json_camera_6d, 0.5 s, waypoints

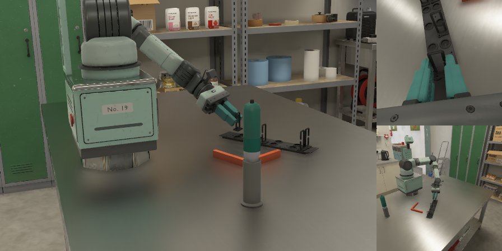R 143 -20 1546, 67 65 -36, -67 33 -66, 21. Camera 449, -3 -96 -26
{"arm": {"position": [0.143, -0.020, 1.546], "rotation": [0.307, -0.686, -0.660, -0.675, 0.332, -0.659], "gripper": 0.021}}

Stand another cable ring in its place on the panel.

{"arm": {"position": [0.162, 0.001, 1.519], "rotation": [0.327, -0.770, -0.547, -0.662, 0.227, -0.715], "gripper": 0.000}}
